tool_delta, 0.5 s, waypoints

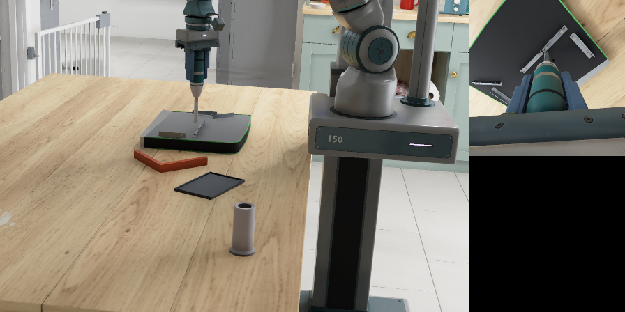R -80 398 2012, 0 100 1, -73 1 -68, 36. Base. Camera 581, 1 29 96, 100 -4 0

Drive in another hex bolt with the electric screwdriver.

R508500509499499500490 B500500500
